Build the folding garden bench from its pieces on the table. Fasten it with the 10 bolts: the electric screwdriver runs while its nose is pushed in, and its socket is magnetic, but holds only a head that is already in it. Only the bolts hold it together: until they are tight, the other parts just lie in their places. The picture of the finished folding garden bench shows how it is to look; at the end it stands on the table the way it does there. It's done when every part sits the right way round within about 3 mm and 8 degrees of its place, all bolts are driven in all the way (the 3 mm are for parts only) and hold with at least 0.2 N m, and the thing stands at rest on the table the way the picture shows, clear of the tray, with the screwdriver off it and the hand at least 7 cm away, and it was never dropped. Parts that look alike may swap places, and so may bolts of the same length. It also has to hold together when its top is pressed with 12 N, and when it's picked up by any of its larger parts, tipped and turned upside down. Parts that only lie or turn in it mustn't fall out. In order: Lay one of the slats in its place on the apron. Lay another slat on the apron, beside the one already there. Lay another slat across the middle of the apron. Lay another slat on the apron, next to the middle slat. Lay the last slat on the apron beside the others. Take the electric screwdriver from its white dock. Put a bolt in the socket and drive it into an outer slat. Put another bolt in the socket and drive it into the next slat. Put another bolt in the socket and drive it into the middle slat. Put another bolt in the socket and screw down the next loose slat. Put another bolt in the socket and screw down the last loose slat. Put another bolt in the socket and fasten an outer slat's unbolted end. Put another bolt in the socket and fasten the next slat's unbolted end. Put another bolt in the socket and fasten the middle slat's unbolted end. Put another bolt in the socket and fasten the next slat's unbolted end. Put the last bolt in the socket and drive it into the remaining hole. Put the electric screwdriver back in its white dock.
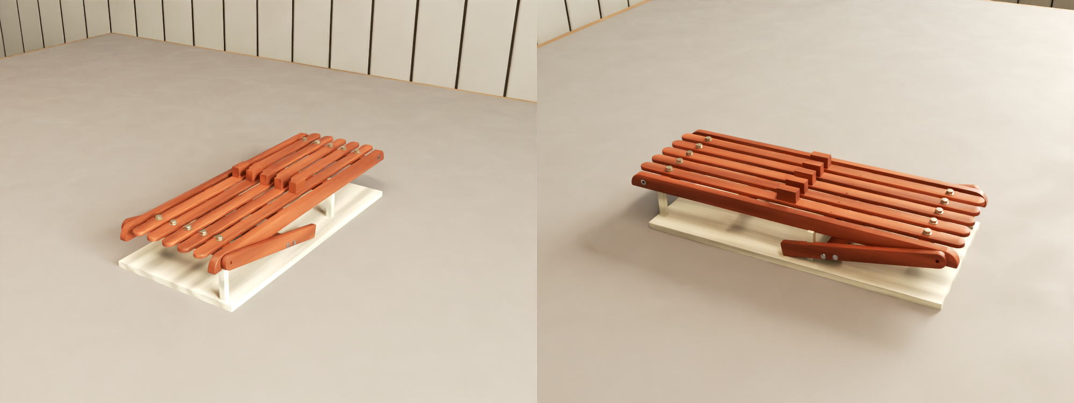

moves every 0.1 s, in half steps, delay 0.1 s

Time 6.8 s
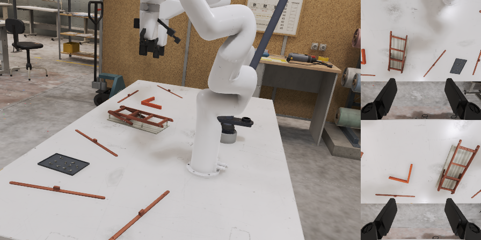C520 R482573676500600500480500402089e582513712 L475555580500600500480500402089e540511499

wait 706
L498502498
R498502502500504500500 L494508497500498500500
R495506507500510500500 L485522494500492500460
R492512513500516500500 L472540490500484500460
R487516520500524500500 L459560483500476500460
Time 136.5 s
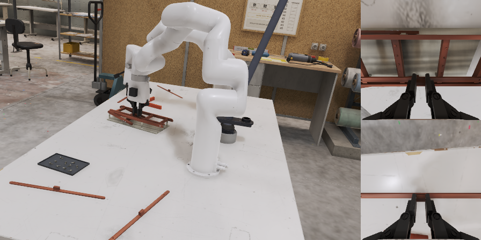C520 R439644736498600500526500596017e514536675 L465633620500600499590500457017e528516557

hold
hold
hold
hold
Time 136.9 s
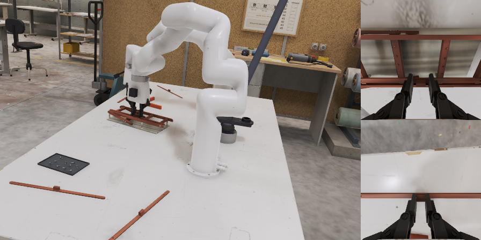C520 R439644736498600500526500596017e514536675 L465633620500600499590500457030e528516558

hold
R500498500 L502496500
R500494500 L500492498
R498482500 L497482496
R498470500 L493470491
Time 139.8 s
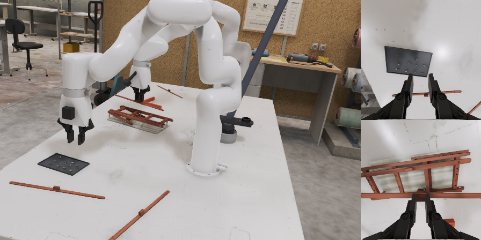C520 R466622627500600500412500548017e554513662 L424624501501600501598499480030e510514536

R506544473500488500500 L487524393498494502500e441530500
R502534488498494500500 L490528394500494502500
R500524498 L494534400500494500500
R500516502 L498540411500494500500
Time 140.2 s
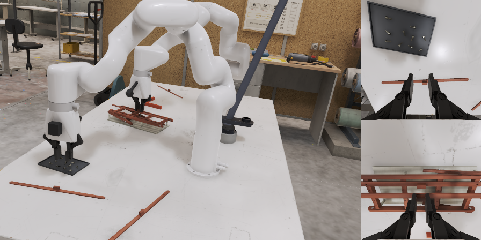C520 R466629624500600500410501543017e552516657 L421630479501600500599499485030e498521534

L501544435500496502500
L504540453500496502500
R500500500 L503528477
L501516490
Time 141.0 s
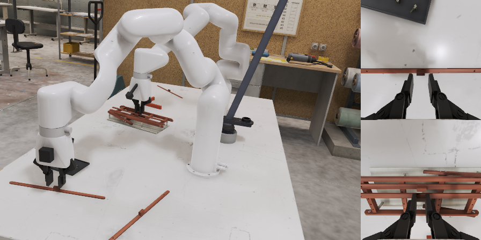C520 R467631624500600500410501543017e552516656 L422639468500600501599500487030e490526530

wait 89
R500502500 L500504500
R498506500498500502500 L500508500
R498508502 L500516500
R500508502498500500500 L500520502e489512506
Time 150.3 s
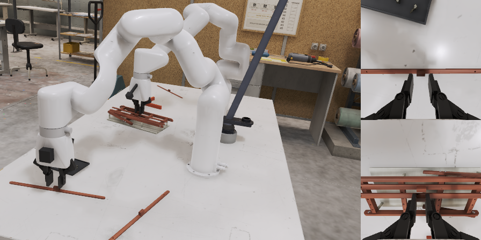C520 R466631624500600499410500543017e552516656 L422640468500600501599500487030e489527529

L500520502
R500504500 L498512502
R500504500 L500504498500498500500
R500504500 L500502500
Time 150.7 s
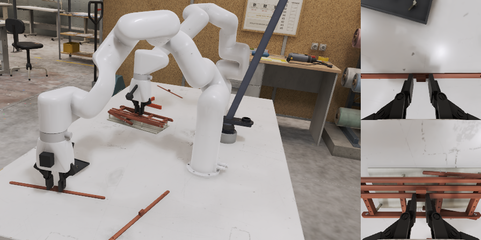C520 R466632624500600498410500543017e551516656 L422644468500600501599500487030e488528530

R500504500
hold
R500504500 L500500500500500500480
hold
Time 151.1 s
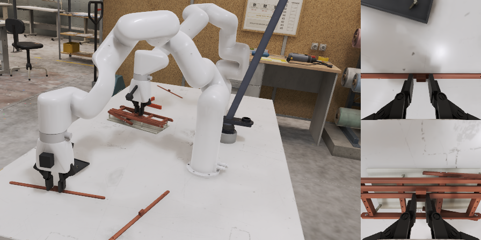C520 R466633624500600498410500543017e551516656 L422644468500600501599500488029e487528530

hold
hold
hold
hold
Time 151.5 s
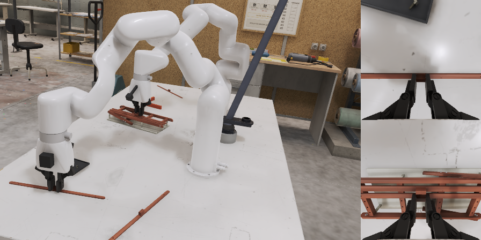C520 R466633624500600498410500543017e551517656 L422644468500600501599500488017e487528530

hold
hold
hold
hold
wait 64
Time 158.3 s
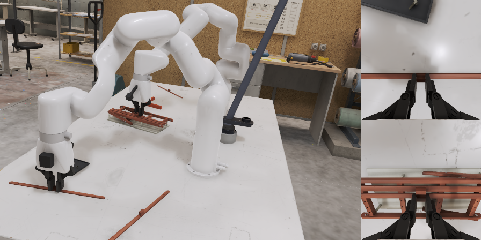C520 R466633624500600498410500543017e551517656 L422644468500600501599500488017e487528530

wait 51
R500504500500500500514
R500504500500500500513
hold
hold
hold
hold
hold
hold
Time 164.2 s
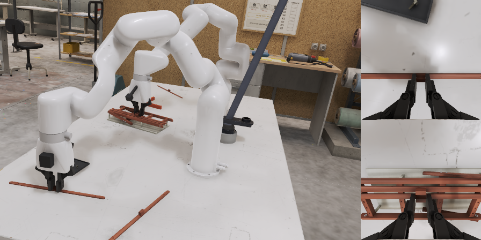C520 R466633624500600498410500543031e551517656 L422644468500600501599500488017e487528530

R500498500
hold
R500498500 L500498500
R500496500 L500494500
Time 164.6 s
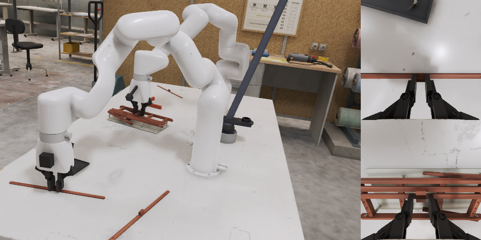C520 R466633624500600498410500543030e551517656 L422644468500600501599500488017e487528530

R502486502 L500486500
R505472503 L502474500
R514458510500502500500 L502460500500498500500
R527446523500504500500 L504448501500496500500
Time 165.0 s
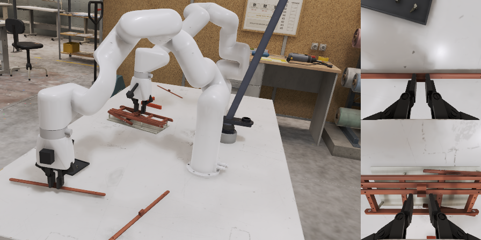C520 R468628625499600498410500544030e554514660 L422638468500600501599500488017e490526530

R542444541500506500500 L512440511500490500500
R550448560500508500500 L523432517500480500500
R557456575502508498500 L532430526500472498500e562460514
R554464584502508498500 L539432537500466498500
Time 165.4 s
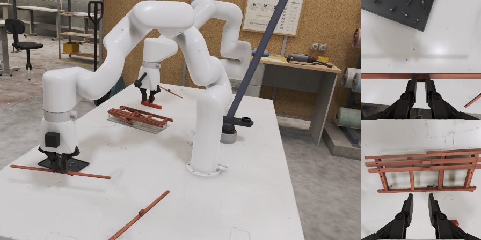C520 R478617636499600498412500548030e561508683 L427625472500600500600500502017e501518532

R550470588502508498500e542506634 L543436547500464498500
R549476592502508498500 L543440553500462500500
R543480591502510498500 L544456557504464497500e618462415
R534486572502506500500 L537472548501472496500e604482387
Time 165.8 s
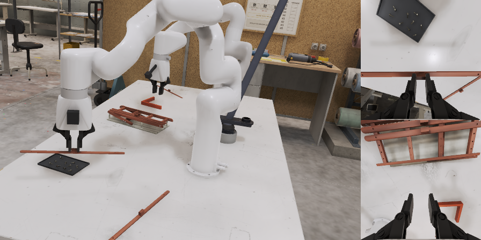C520 R488611655499600498416500554030e572511709 L435612482499600501596500528017e524509523

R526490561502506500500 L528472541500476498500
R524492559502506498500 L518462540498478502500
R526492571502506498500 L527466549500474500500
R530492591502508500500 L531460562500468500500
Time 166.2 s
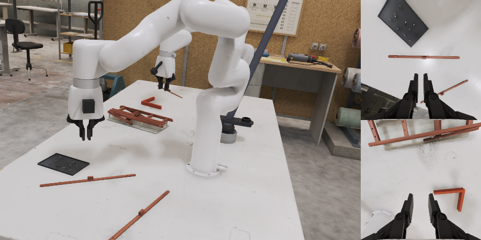C520 R493609668499600498418500557030e583516719 L441606491499600501589500545010e540509507

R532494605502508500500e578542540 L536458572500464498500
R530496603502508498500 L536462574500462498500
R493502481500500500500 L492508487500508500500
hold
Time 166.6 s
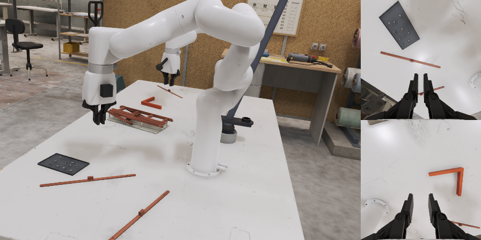C520 R496609677499600499419500558030e593521724 L444603497499600499583501555010e549510504

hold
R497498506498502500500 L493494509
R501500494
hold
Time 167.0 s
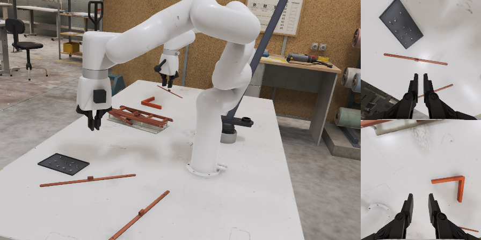C520 R496609677499600499419500559030e589519722 L444603497499600500584501554010e546510505

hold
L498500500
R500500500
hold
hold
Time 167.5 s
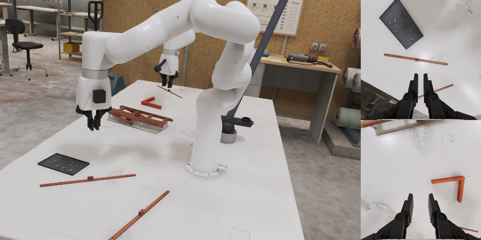C520 R496609677499600499419500559030e589519722 L443603497499600500585501553010e546510505

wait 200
L500500500500500500520
hold
hold
hold
hold
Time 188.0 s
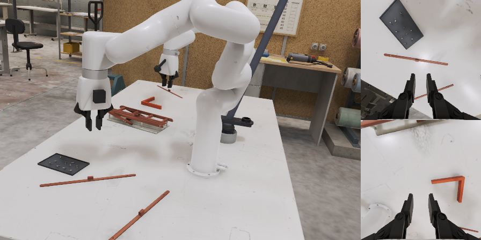C520 R496609677499600499419500559030e589519722 L443603497499600500585501553030e546510505

hold
hold
R503500504 L500498500
R505500509500502500500 L500494500
R514504526 L492490497
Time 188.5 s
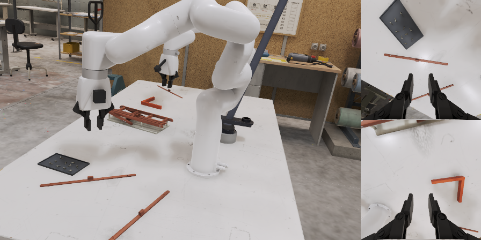C520 R496609677499600499419500559030e590519722 L444603497499600500585501553030e546510505

R523506547500504500500 L479490493500502500500
R528510575500506500500 L468506488500506500500
R528510591500508500500e564536510 L463528483500508500500
R528514603500510498500 L469558478500510500500
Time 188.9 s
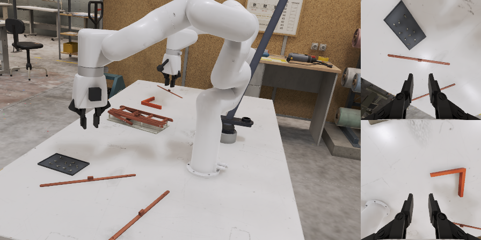C520 R502611692499600498422500563030e602525724 L438604494500600500586500550030e538508510

R522514604502508498500 L478580475500510500500
R519516608502510500500e539516487 L498598472500510500500
R515514607502510500500 L515598474498510502500
R511514610502510500500 L530596472498508502500
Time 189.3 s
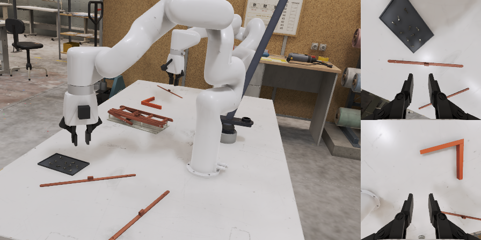C520 R505614711499600498426500567030e611529722 L435619490500600501590499544030e521509525

R507516612502508498500e499496494 L538590481500508500500
R505518610502508500500 L535572487500506500500
R501520613502510500500 L529556494498504500500
R497522609502508500500e469488512 L516534498498502502500
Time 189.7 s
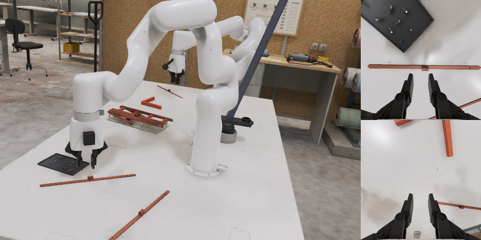C520 R507618737500600499431501572030e609528722 L443637486501600500592499539030e513512530

R495522612502508500500 L506516499
R490526608502508500500 L500504498
R484528607502510500500e452502537 L500502500
R479532602502508500500
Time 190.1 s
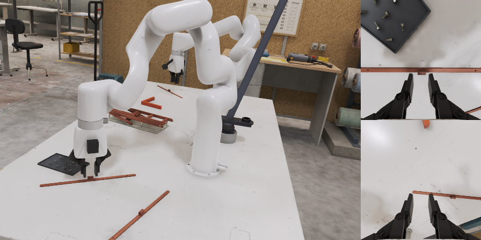C520 R505623758500600499435501576030e600527728 L443639486500600500592500539030e511513531

R477538600502510500500
R474544588502508500500
R472552578502508502500
R477550554502506502500
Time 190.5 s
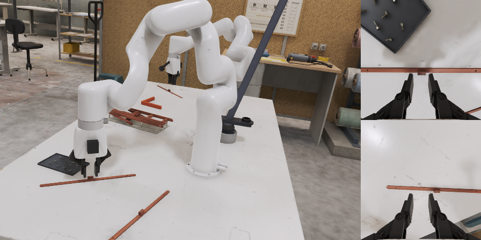C520 R500633780501600499441501580030e590532739 L444639486500600500592500539030e511513531

R482542531
R486526514
R493516505
hold
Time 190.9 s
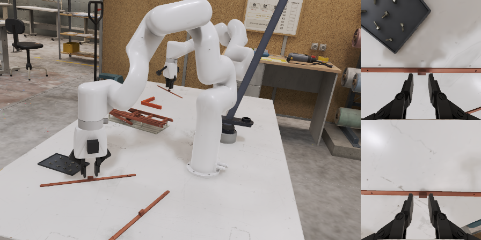C520 R498639784501600500442501581030e586537743 L444639486500600500592500539030e512513531

R500502498500502500500
hold
R500500500500500500500
hold
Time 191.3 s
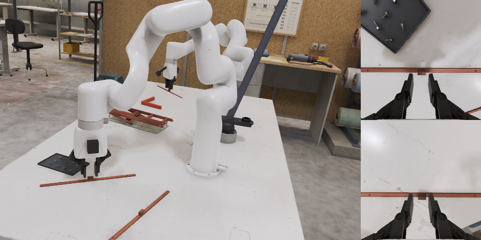C520 R498640784501600500442501581030e586537743 L444639486500600500592500539030e512513531

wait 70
R500504500 L500504502
R500508500 L500510502
R500516502 L502518502
R499518504502500500500 L502520502
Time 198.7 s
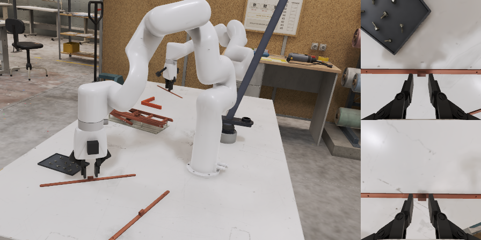C520 R498642784501600500442501581030e586537744 L444642487500600500592500539030e510514531

R501516504 L501516504502500500500
R498508502 L500510502
hold
hold
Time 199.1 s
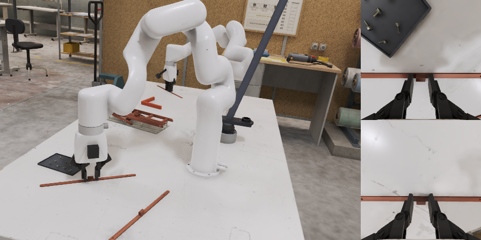C520 R498644785501600500442500581030e585538745 L444644487500600501592500539030e508514532

R500500500500500498479 L500500500500500500480
hold
R500500500500500500500
hold
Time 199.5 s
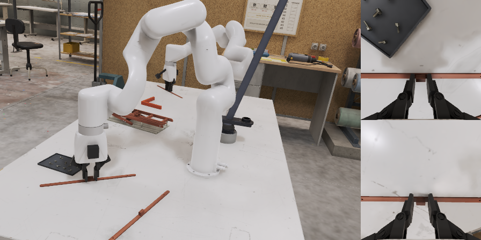C520 R498644785502600500442501581018e585538745 L444644487500600501592500539017e508514532

hold
hold
hold
hold
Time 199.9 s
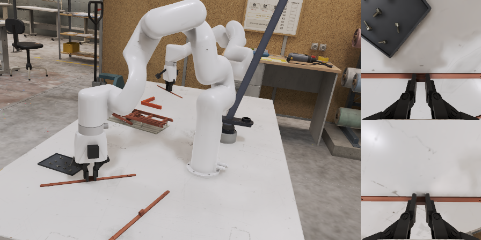C520 R498644785502600500442501581017e585538745 L444644487500600501592500539017e508514532

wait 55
L500498500
L500494500
L500484500
L500474502
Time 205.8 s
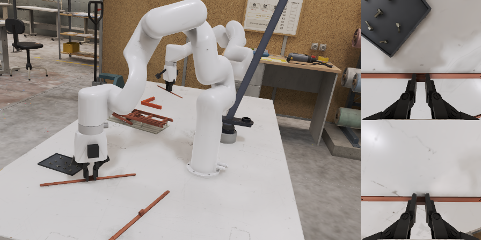C520 R498644785502600500442501581017e585538745 L444642487500600501592500539017e509514531

L501460504500498500500
L501448508500494500500
L503442520500486500500
L507444537500478498500
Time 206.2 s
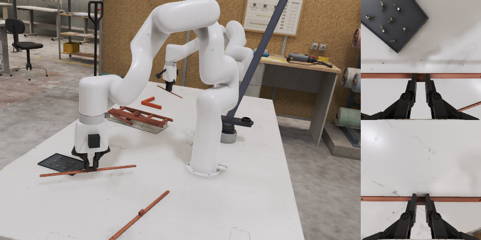C520 R498644785501600500442501581017e585538745 L444630490499600501589501545017e521509525

L511454555500472498500
L513462567500466498500
L514468575500464500500
L513472579500462500500
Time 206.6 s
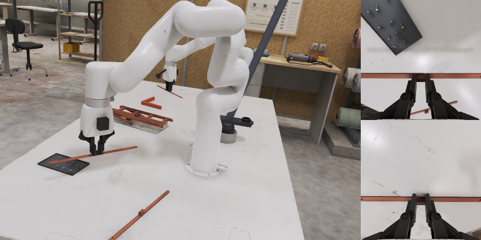C520 R498644785502600500442501581017e585538745 L447623504499600500575501566017e538508510

L515480581502462498500e530504482
L514482587502460498500
L516484585500460500500
L516484585500462500500
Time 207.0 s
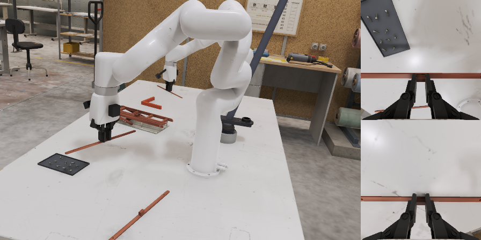C520 R498644785502600500442501581017e585538745 L450620520500600500556500583017e543509507

L516484585502462500500
L516488585502462500500
L516490585500460500500
L514490585500462500500
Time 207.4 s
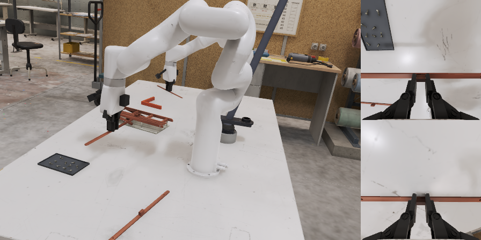C520 R498644785502600500442501581017e585538745 L453617537499600500531501595017e544509509

L514492587500462500500
L514494585502462500500
L516496587502462500500
L516496587500462500500
